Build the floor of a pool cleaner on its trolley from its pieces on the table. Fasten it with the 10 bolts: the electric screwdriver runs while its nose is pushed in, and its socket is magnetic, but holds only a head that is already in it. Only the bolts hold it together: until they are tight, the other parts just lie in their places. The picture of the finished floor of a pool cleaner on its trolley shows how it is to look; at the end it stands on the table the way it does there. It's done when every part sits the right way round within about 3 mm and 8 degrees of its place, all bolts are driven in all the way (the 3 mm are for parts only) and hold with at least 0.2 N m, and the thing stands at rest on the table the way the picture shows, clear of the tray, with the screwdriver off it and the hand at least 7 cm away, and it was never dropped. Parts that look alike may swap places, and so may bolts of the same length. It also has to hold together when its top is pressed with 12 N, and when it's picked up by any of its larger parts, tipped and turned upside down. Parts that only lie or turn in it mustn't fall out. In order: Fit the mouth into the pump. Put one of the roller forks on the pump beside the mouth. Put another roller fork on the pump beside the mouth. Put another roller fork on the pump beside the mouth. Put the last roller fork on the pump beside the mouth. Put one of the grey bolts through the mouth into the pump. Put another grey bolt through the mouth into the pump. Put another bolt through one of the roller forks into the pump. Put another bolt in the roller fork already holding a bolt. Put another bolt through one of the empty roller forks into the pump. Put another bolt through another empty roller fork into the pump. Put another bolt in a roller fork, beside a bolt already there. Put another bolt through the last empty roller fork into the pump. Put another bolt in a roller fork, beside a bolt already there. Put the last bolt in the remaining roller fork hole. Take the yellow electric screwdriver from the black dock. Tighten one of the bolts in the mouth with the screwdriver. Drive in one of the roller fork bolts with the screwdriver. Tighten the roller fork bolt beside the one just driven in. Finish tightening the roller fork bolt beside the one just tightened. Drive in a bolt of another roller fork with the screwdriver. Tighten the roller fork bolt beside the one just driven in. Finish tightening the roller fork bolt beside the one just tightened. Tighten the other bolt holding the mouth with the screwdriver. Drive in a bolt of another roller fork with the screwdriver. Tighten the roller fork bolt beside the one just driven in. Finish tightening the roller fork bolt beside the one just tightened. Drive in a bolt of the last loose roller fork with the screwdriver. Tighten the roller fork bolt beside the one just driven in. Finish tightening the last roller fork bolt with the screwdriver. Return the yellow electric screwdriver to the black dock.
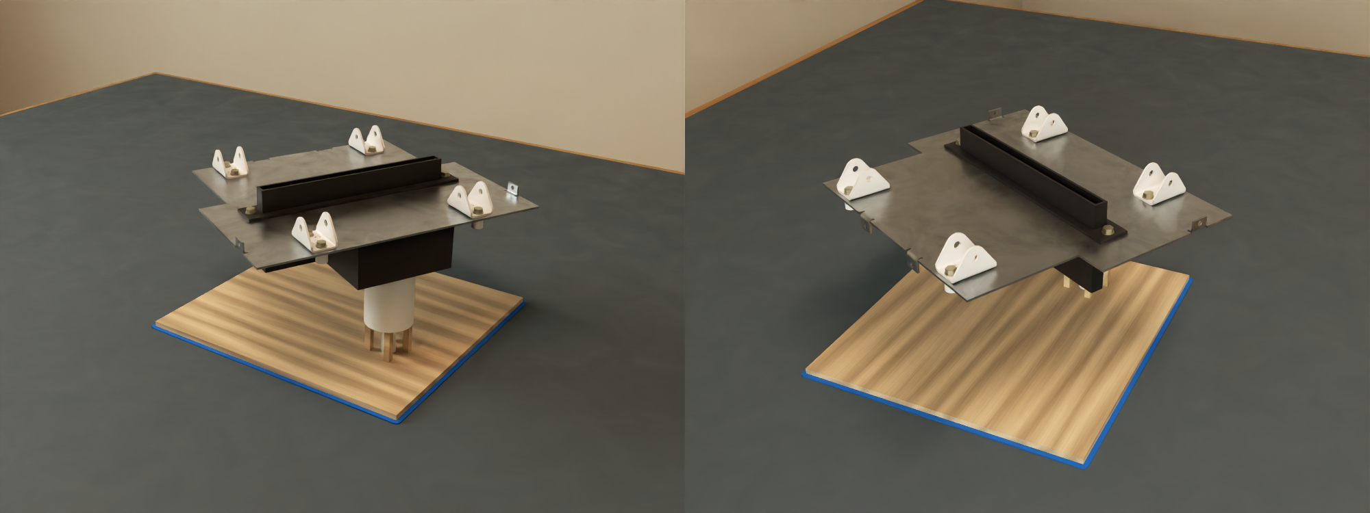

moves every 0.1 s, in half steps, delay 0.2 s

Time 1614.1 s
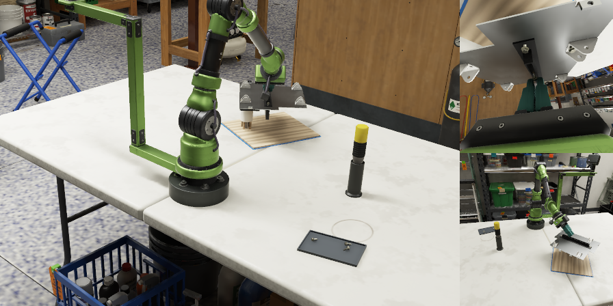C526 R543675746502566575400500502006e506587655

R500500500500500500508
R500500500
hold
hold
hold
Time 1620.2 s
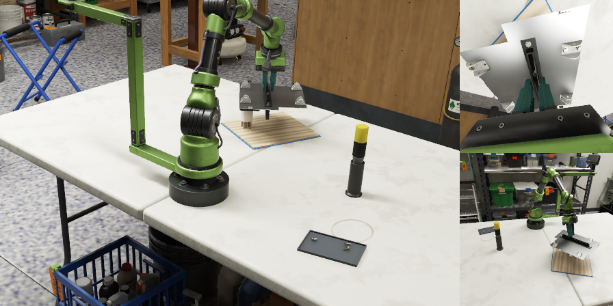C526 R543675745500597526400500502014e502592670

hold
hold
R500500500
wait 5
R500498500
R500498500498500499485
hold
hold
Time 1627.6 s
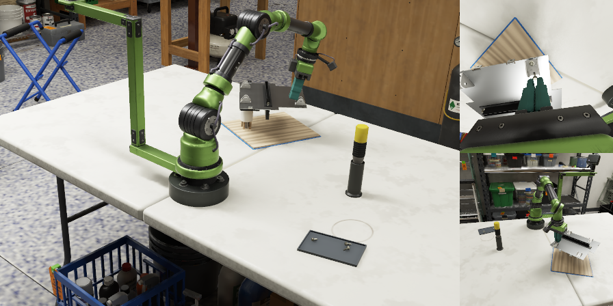C526 R564678734477597501498500400006e526605677

R499502502493500495500
hold
R500500500498500499500
hold
hold
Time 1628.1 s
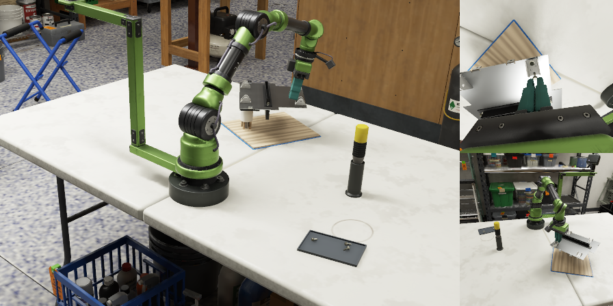C526 R564679734480598496498496400006e525605678

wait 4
R502500501501500498500
R502500501504496501500
R501500498504496501500
R501500498503498500500
hold
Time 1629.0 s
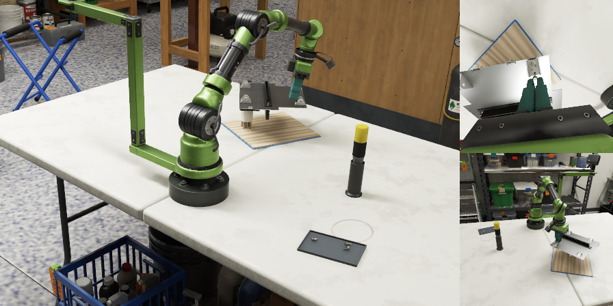C526 R564679734481598498500498400006e525605678

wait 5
R500502500
R500506500
R500508500
hold
hold
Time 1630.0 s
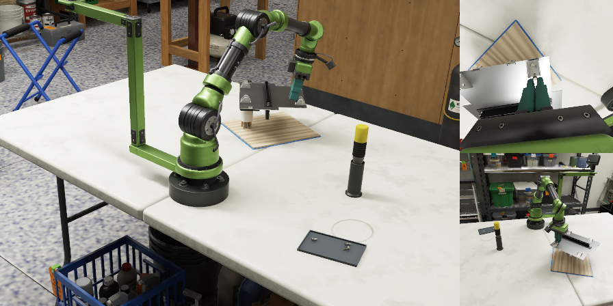C526 R564680734481598498500498400006e525605678

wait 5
R500500500500502500500
R497500500500508500514
R497500500500508500504
hold
hold
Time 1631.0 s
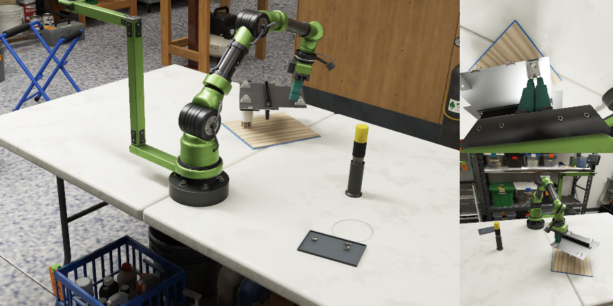C526 R564680734481598499496498400006e525604678

R500500500
hold
hold
hold
hold
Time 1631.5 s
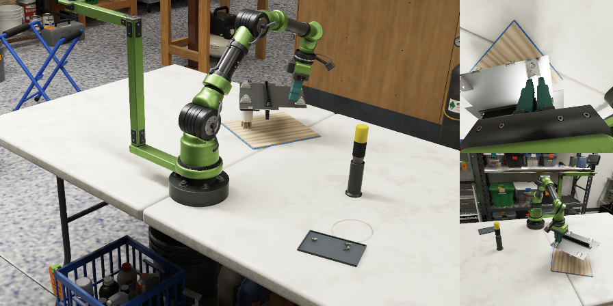C526 R563680734481598499496498400010e525604678

hold
hold
hold
hold
hold
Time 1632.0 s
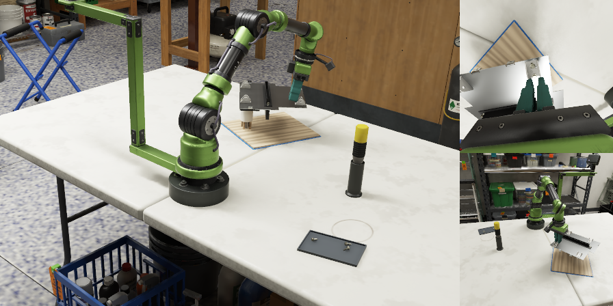C526 R564680734481598499496498400010e525604678

hold
hold
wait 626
R497492500
R491476499500502500500
R488466489498512499504
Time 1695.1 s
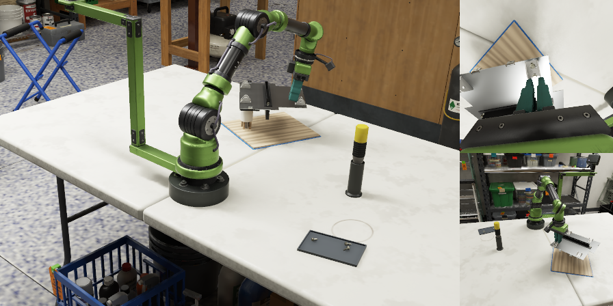C526 R563680734481598499496498400010e525604677

R489470470496530499500
R495478455493546500500
R500484446490554500500
R502488442489558502497
R502488442489558502500e476478478
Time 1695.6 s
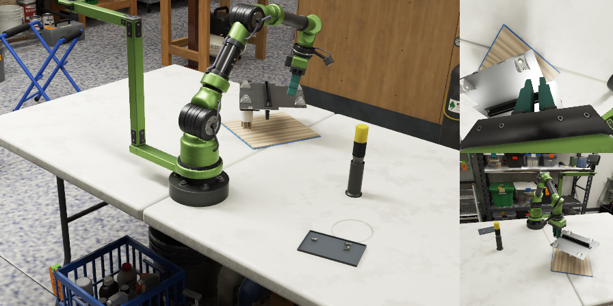C526 R562672725482598500466493406014e519597671

R502488442489558502500
R501492444490556500500
R504500444488556499500
R502510445489558502500
R502518445489558502500
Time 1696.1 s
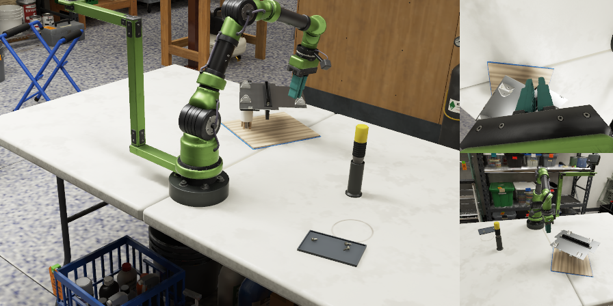C526 R562670711481598501426486434011e514592664

R502522442490558500500
R502522442488556499500
R502520445490556500500
R502522445489558502500
R504522444489558502500
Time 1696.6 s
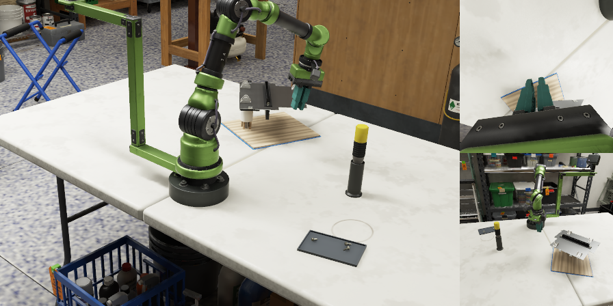C526 R563675696482598501403482482011e511590659

R504522444489558502500
R502522445490558500500
R502522445490556500500
R504522444489556502500
R502520442489558502500
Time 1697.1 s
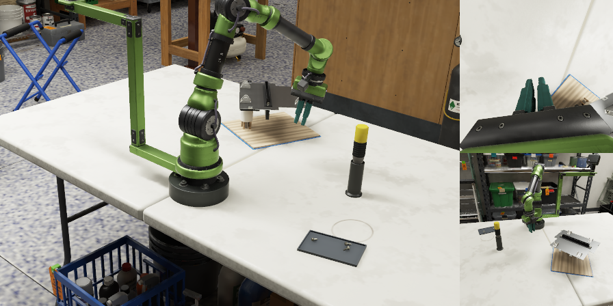C526 R564682680481598502411482542011e510588656

R501516444489558502500
R499512443489558502500
R499508443489556502500e495498497
R499504440490556500500
R499502440489558502500
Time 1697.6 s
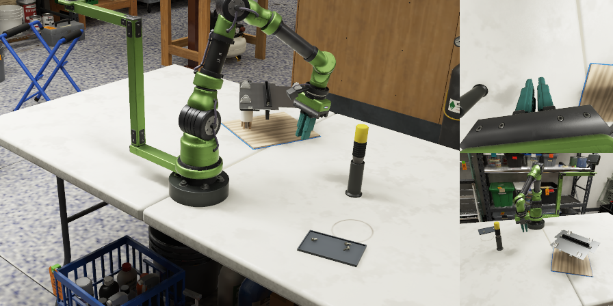C526 R565686666481598502441487580011e510588654

R497500439489558502500
R497500439490556503500
R499500450492546501500
R499500474494524501500
hold
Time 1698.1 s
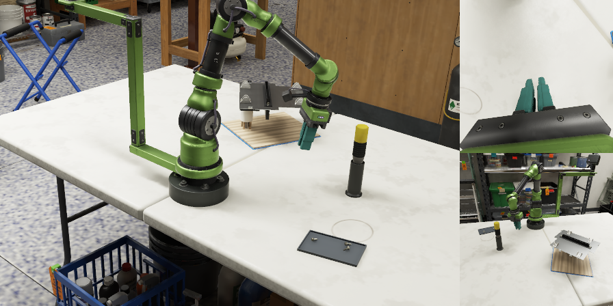C526 R565686650481598503490495599011e510587651

R500500500500500500500
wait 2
R499500492497508500500
R498500469494530501500
R496500448492550501500
R495498438490558503500
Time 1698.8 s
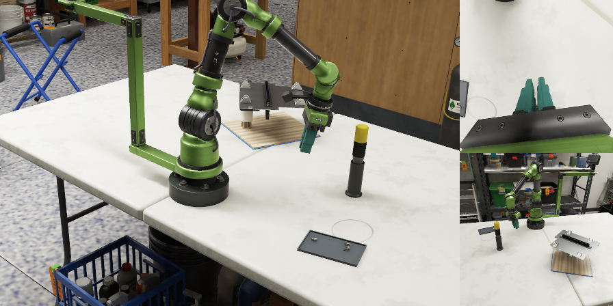C526 R564686647481598502501498600011e510587651

R497498439490558503500
R497500439489558502500
R497500439489558502500
R497500439489556502500e522508511
R497500439490556503500
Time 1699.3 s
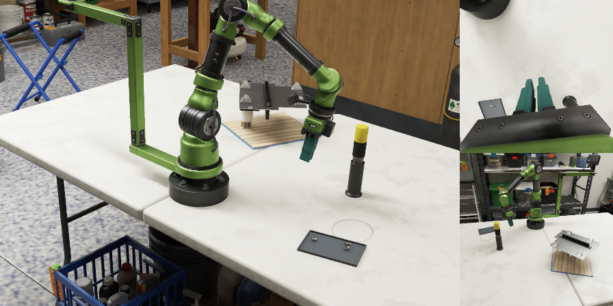C526 R563686629481598504556508582011e513588650

R496502440490558503500
R495502438489558502500
R497500439489556502500
R497498439489556502500
R496498440489556505500
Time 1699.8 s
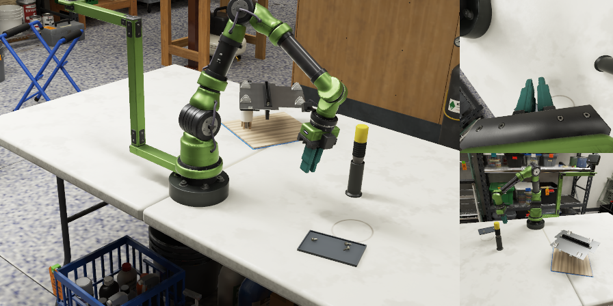C526 R563686614481598505588515546011e521591652

R496500440489556505500
R496508443489558505500
R497516446489558505500
R497526449490556503500
R497532453489556502500
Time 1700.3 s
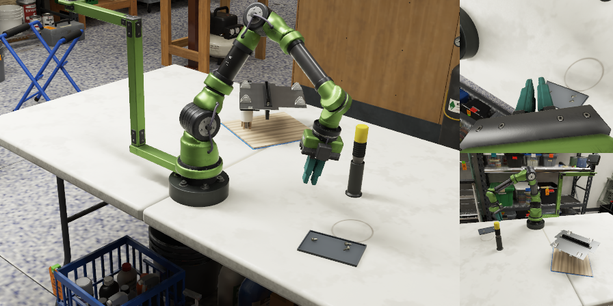C526 R562687597480598506597521487011e534598652

R497536456488556503500
R498536454488556503500e557552489
R498538454489556502500
R498540454489556502500
R497540456490556503500
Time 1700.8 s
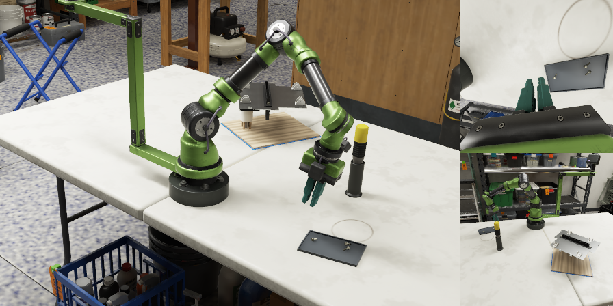C526 R561696585480598506579520442011e549611648

R498540462492550504500
R498544472493536503500
R499542484496520502500
R500530493497508500500
R500516497
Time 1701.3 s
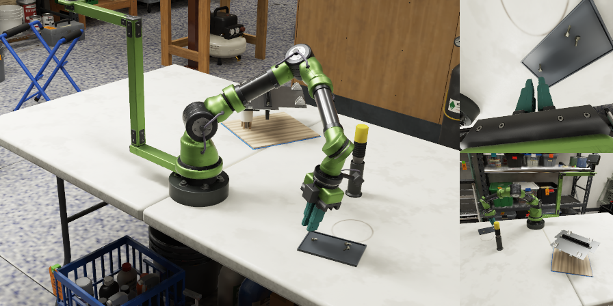C526 R561707576480598508547516413011e558623642

R500506500
hold
hold
hold
R500500500
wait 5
